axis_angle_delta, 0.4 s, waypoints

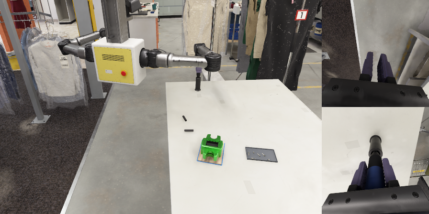R 357 -475 170, 0 0 -100, 95 31 0, 31. L 395 339 237, 1 1 -100, 17 -98 -1, 14. Base. Camera -1407 -765 878, 82 28 -50, 31 -95 -3

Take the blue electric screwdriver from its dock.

right position: 0.0 -0.1 7.5; rotation: -0.47 -0.86 -0.20 0.1; gripper: 0.0
left position: 0.1 0.0 -0.1; rotation: 0.09 0.01 1.00 0.3
base: 0.0 0.0 0.1
